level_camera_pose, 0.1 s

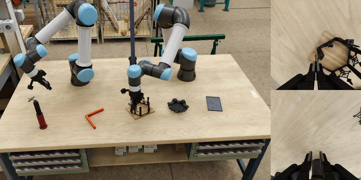R -605 1040 1393, 35 91 22, -78 15 61, 20. L -12 1083 1231, 0 100 1, 48 -1 88, 2. Camera 1168, -1 61 79, 100 1 0
R349760598535591522422515561020 L497771558500600501548499588002

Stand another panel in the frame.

R337763598527593524416510553020 L497771558500600501548499588000
